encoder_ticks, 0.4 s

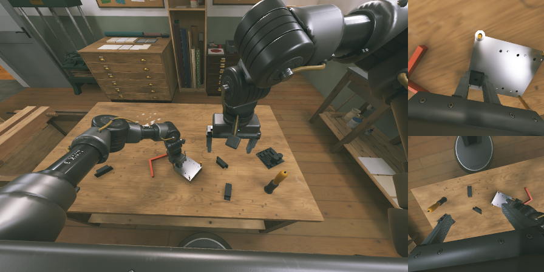R joints 115 12 -86 124 -83 25 -155, 381 -66 462, 0 0 -100, 0 100 0, 110. L joints 73 14 -114 67 -58 -5 -70, 549 174 57, 1 1 -100, -58 -82 -1, 28. Torso joints 867. Base. Camera 128 3 801, 66 2 -75, 3 -100 0
3353,2182,1072,3460,1099,2333,281,110,2877,2207,745,2809,1393,1988,1250,28,867,0,0,2048

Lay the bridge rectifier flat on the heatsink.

3353,2181,1071,3458,1099,2333,279,110,2875,2206,745,2804,1395,1992,1246,43,867,0,0,2048
